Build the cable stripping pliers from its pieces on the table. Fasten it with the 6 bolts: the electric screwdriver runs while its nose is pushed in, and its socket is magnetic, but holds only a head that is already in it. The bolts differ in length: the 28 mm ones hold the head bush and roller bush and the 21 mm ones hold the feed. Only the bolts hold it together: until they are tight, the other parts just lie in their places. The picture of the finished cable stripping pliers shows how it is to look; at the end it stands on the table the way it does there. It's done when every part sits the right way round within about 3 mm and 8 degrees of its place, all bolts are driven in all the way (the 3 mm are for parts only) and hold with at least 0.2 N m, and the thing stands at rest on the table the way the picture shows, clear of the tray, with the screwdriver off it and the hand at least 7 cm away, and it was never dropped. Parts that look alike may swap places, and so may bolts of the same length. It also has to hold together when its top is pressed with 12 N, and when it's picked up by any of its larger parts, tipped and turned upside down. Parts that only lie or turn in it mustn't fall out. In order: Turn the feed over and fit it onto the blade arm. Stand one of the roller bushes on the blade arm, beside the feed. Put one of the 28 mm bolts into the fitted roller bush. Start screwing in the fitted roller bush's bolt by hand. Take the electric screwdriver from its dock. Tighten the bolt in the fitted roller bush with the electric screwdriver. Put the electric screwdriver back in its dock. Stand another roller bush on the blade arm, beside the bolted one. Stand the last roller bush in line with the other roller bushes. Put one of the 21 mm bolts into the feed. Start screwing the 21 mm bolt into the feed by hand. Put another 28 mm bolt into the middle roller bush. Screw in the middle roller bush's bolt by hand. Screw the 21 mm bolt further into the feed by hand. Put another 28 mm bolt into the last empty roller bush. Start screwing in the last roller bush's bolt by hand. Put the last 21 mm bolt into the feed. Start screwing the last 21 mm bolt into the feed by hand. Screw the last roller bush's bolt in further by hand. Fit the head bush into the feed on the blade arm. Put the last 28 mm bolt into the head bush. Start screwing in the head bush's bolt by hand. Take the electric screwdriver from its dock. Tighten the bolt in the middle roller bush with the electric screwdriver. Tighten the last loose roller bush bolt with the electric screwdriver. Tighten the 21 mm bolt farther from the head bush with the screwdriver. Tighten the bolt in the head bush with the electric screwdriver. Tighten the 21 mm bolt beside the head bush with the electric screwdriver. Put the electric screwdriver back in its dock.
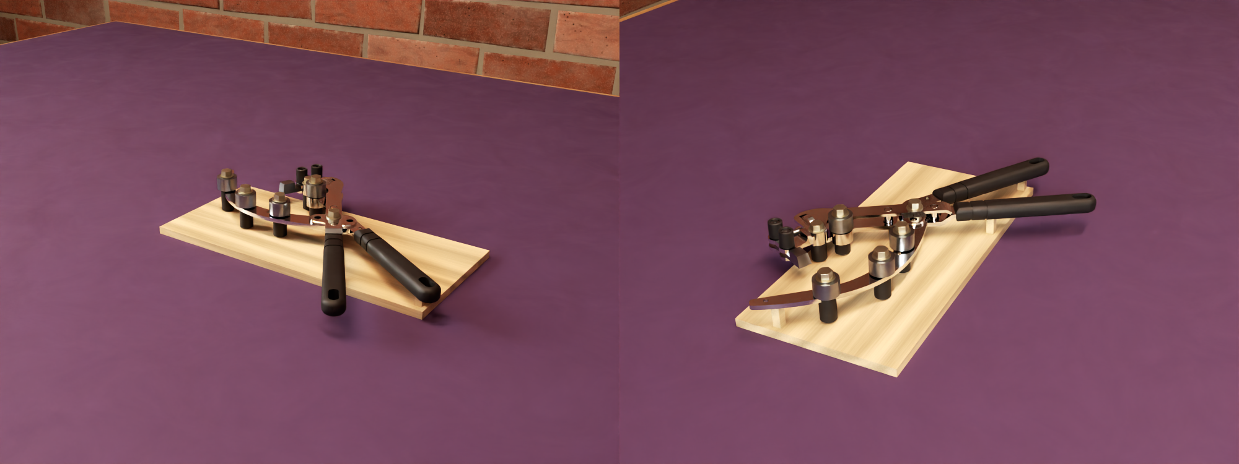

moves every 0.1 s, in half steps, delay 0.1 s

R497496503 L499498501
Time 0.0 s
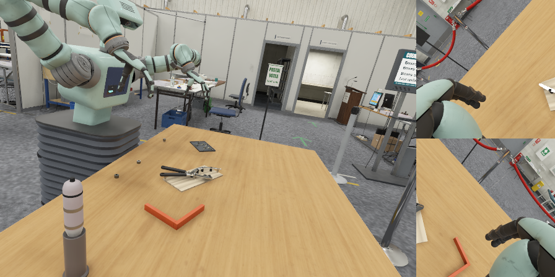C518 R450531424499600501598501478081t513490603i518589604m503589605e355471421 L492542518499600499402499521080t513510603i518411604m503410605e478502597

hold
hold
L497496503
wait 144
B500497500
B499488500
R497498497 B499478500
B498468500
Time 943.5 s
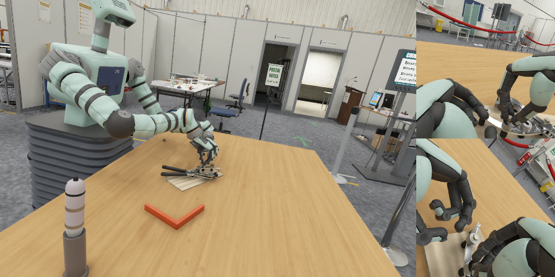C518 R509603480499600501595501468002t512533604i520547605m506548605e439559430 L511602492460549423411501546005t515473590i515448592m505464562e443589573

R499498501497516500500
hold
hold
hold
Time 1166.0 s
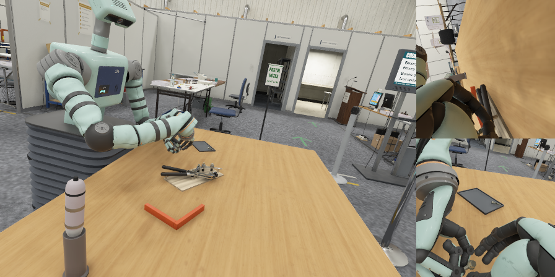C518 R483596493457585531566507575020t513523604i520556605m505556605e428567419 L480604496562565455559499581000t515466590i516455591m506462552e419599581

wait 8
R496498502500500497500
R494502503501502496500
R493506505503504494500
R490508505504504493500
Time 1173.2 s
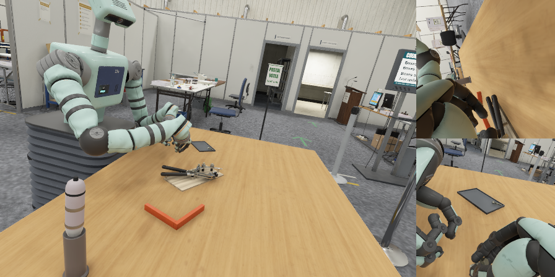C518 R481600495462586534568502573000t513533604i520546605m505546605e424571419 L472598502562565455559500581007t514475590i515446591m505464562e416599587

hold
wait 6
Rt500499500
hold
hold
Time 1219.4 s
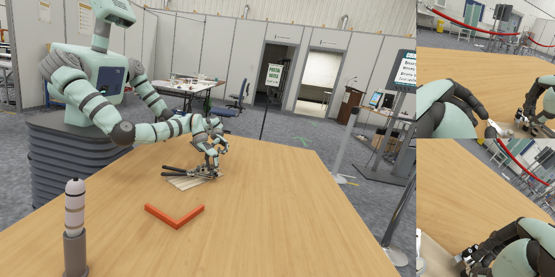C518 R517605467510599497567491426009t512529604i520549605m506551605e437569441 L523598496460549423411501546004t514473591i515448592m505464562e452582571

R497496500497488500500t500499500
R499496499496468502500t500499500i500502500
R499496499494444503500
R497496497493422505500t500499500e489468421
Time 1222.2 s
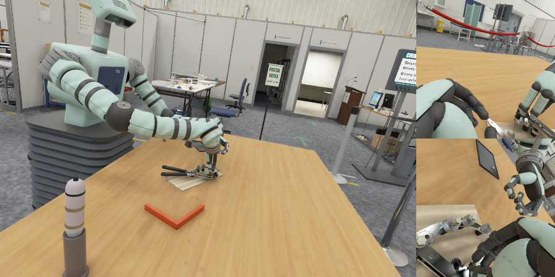C518 R518605467509599494539502592004t513531604i520547605m506548604e438551420 L523598496460549423411501546004t514473591i515448592m505464562e452582571

R497498500510590495500
R496498502511592494500
R497498503510594495500
R499498501510594495500
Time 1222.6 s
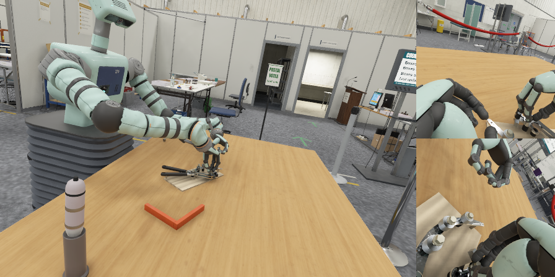C518 R517605466508600495588495547003t513532603i520547605m506548604e434551415 L523598496460549423411501546004t514473591i515448592m505464562e452582571

R499496501510594493500
R499496501508596494500
R499498501508596494500
R497498500507594495500
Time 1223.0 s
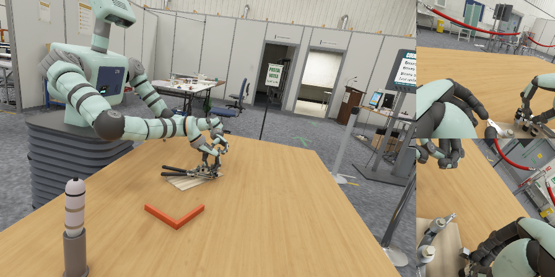C518 R517604466509600497597491476003t513532603i520547605m506548604e435561425 L523598496460549423411501546004t514473591i515448592m505464562e452582571

R497498500506582497500
R497498500503564497500e518514566
R497500500501540499500
R497500500500516500500
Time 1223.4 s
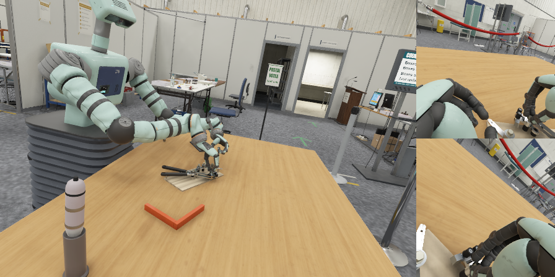C518 R517604466510599497572491431003t513532603i520546605m506548604e438565436 L523598496460549423411501546004t514473591i515448592m505464562e452582571

Rm500500501
hold
hold
hold
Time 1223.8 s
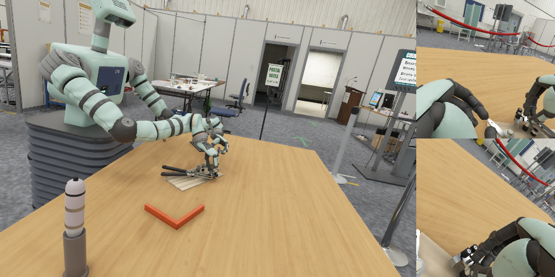C518 R517605467511599497567490426003t513532603i520546605m506547604e438565438 L523598496460549423411501546004t514473591i515448592m505464562e452582571

Rt500500501i500501500
Rt500497501i500503501m500503501
Rt500495501i500505501m500505501
hold
Ri500503500m500504501
R497496500499498501500
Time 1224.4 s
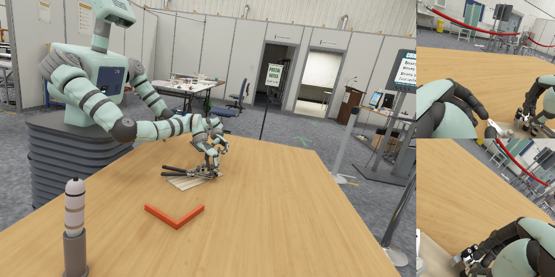C518 R517605467510599497567491426012t513527605i520551606m506552605e438565438 L523598496460549423411501546004t514473591i515448592m505464562e452582571

R497496500499482501500
R496496499496462502500
R496496499494436503500
R499496499493416505500
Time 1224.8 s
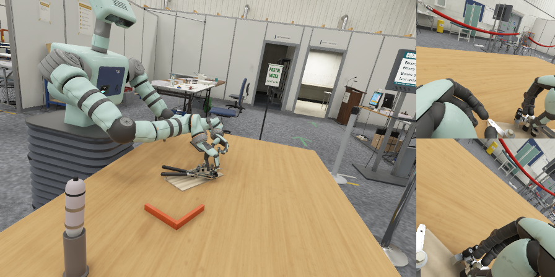C518 R517605467510599496581490442013t513527605i520552605m506553605e436563430 L523598496460549423411501546004t514473591i515448592m505464562e452582571

R497496497492408506500e487456428
R497496497492406506500
R499496499493406505500
R499496499493406505500
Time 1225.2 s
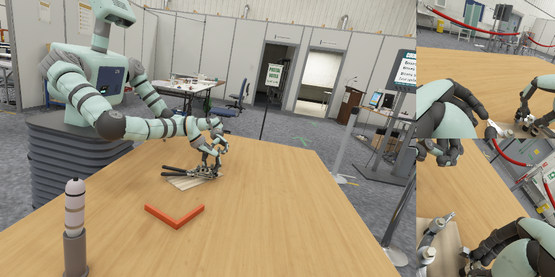C518 R517605466508600495599492509013t513527605i520552605m506553605e434554416 L523598496460549423411501546004t514473591i515448592m505464562e452582571

R499496499492406506500
R499494499493406505500
R501492499493406505500
R501492501493408505500
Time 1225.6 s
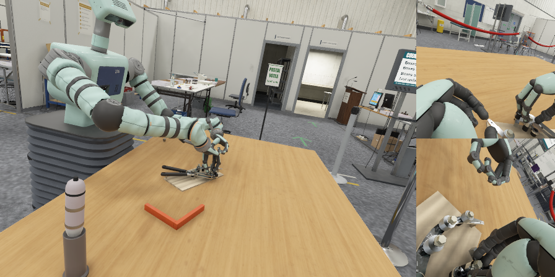C518 R517605466508599494575498566013t513527605i520552605m506553605e435548415 L523598496460549423411501546004t514473591i515448592m505464562e452582571

R499494504494422503500
R497496503496444502500
R496496502499470501500
R497496500499490501500
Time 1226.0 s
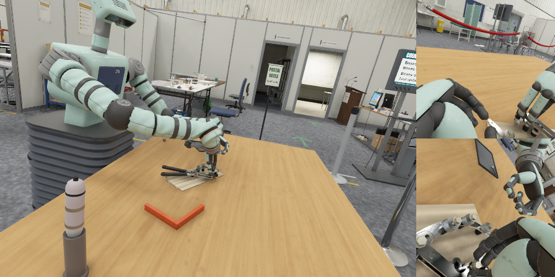C518 R518605467510599495524503597013t513527605i520552605m506553605e441549425 L523598496460549423411501546004t514473591i515448592m505464562e452582571

hold
Rt500503500i500498500m500498500
Rt500505500i500495500m500495500
hold
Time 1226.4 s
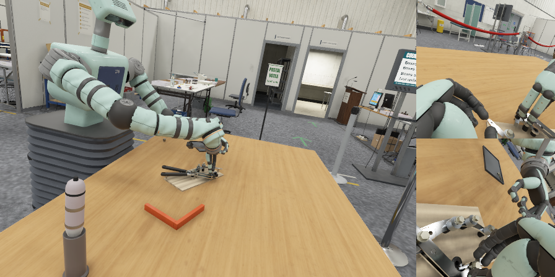C518 R518605467509599494522503597011t513528605i520551605m506552605e442549426 L523598496460549423411501546004t514473591i515448592m505464562e452582571

Rt500503499i500499499m500499499
R496496502500502500500t500505498i500498499m500498499
R497496500501518499500
R497496500504538498500t500504499
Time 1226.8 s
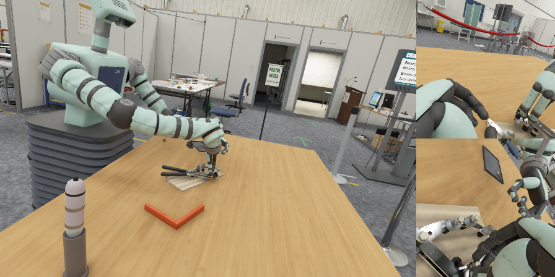C518 R518604467509599494525503597004t513532604i520548605m506548604e441549424 L523598496460549423411501546004t514473591i515448592m505464562e452582571

R497496500506564497500
R497498500507584495500
R496498502510588495500
R496498504511588494500i499498500
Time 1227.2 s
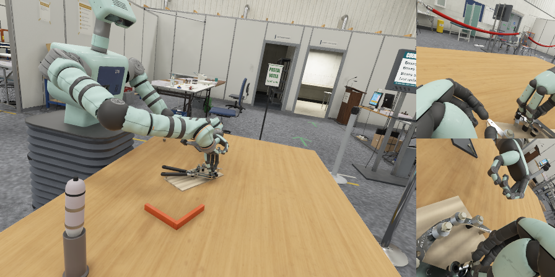C518 R518605466508599494570499571002t512533604i520548605m506547604e436546415 L523598496460549423411501546004t514473591i515448592m505464562e452582571

R496498504510590495500t502502500
R497498503510594495500
R499498501510596493500
R499498501508596494500t502503499
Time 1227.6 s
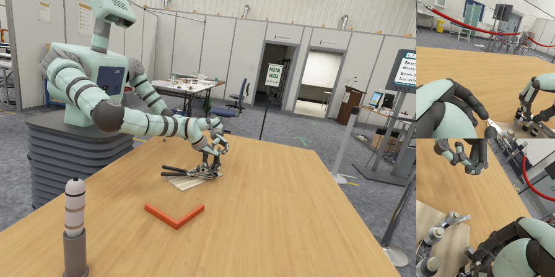C518 R517605466508600496598493518003t512532604i520547605m506548605e435550415 L523598496460549423411501546004t514473591i515448592m505464562e452582571

R500498503507596495500
R500498503507594495500
R499498501506578497500e520524573
R497500500503558497500
